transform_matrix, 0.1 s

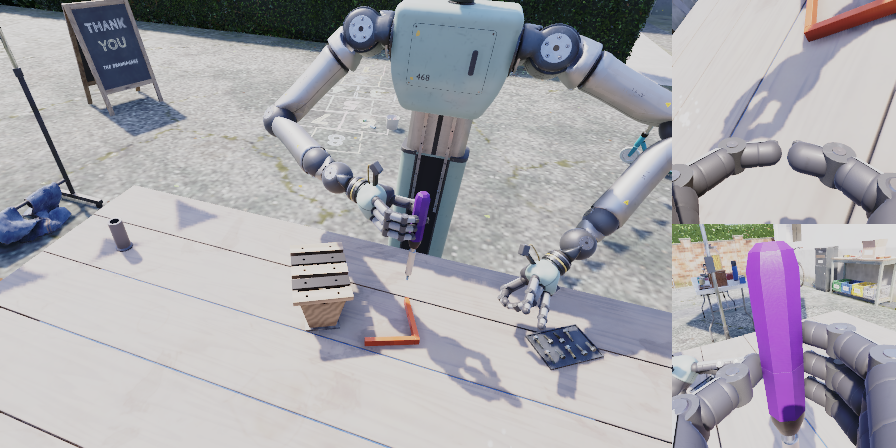R 531 22 305, 44 90 -2, 90 -44 0, 21, tips 0 -21 145, 23 18 146, 0 18 146, -23 18 146. L 489 263 91, 66 -57 -49, -75 -39 -54, 3, tips 0 12 128, 23 -96 135, 0 -9 130, -23 -102 130. Base. Camera 1213 66 807, -75 -24 -61, -33 94 3
right matrix: 0.006 0.896 0.443 0.531 0.017 -0.444 0.896 0.022 1.000 0.002 -0.018 0.305; gripper: 0.021; thumb: 0.000 -0.021 0.145; index: 0.023 0.018 0.146; middle: 0.000 0.018 0.146; ring: -0.023 0.018 0.146
left matrix: -0.122 -0.745 0.655 0.489 -0.723 -0.386 -0.573 0.263 0.680 -0.544 -0.492 0.091; gripper: 0.003; thumb: 0.000 0.012 0.128; index: 0.023 -0.096 0.135; middle: 0.000 -0.009 0.130; ring: -0.023 -0.102 0.130
base: 0.000 0.000 0.000

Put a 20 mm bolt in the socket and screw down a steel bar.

right matrix: 0.007 0.908 0.420 0.533 0.018 -0.420 0.907 -0.028 1.000 0.001 -0.019 0.308; gripper: 0.007; thumb: 0.000 0.010 0.129; index: 0.023 0.001 0.140; middle: 0.000 0.001 0.140; ring: -0.023 0.001 0.140
left matrix: -0.247 -0.793 0.557 0.479 -0.860 -0.086 -0.504 0.302 0.448 -0.603 -0.660 0.081; gripper: 0.005; thumb: 0.000 0.013 0.129; index: 0.023 -0.101 0.131; middle: 0.000 -0.011 0.130; ring: -0.023 -0.103 0.129
